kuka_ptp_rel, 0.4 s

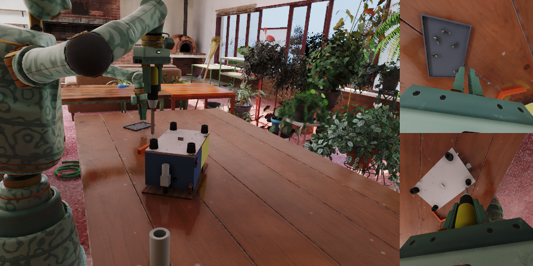R joints 120 68 -82 116 -127 141 57, 419 -326 319, 0 0 -100, -86 -51 0, 33. L joints 85 58 -86 89 -111 84 34, 537 316 61, 3 -25 -97, 49 -84 23, 11. Torso joints 254. Base. Camera 182 -1217 459, 39 87 -29, 92 -40 4

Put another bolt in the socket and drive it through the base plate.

R: GRIP(22.3)
L: PTP_REL {A1 1.36, A2 0.36, A3 -3.18, A4 -3.21, A5 -9.27, A6 5.07, A7 14.95}
